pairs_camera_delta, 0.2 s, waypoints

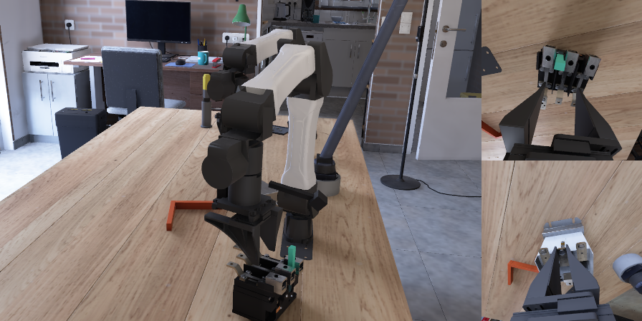R -40 -54 1424, -5 94 32, 84 -14 52, 17. L 41 161 873, -3 94 33, -51 27 -81, 56. Camera 1302, 3 -94 -33

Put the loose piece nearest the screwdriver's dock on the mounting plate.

R: position x=+0 y=+5 z=+1 rotation rx=+0.7 ry=+0.2 rz=-0.5 grip=-10 | L: position x=+0 y=+0 z=+0 rotation rx=+0.0 ry=+0.0 rz=+0.1
